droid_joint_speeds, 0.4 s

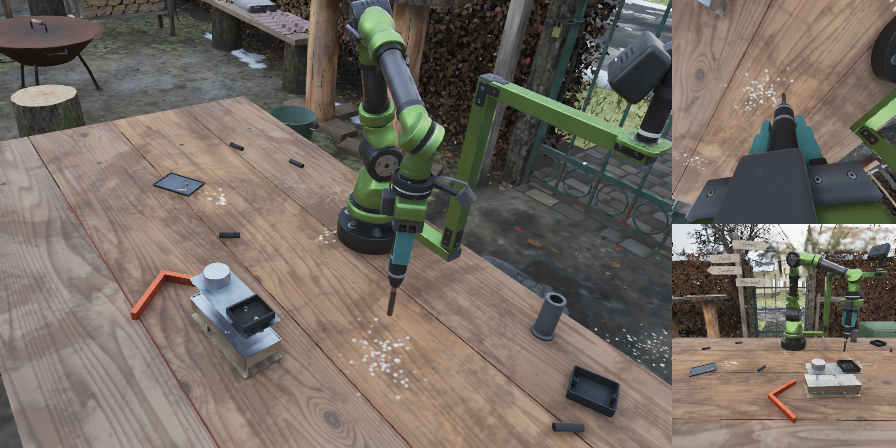R joints 23 12 86 113 -36 79 89, 188 270 202, -1 0 -100, -68 -73 0, 33. Camera 760 763 756, -53 -63 -56, -79 60 7

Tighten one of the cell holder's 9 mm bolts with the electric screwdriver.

[0.16, -0.08, 0.12, -0.09, 0.05, 0.13, -0.10, 0.76]
